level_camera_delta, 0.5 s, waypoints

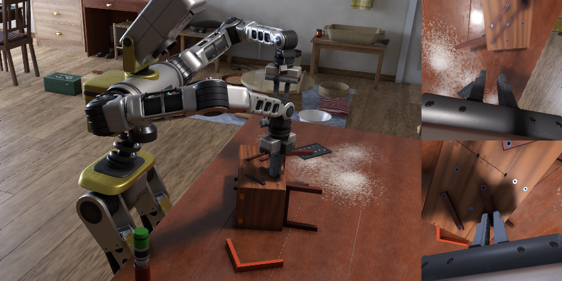R 218 718 1359, -1 100 -1, 76 1 65, 9. L 252 570 1597, 0 100 0, -93 0 38, 22. Base. Camera 885, 1 41 91, 100 -2 0

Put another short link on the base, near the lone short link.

R499505500501500499491 L500500500 B500500499
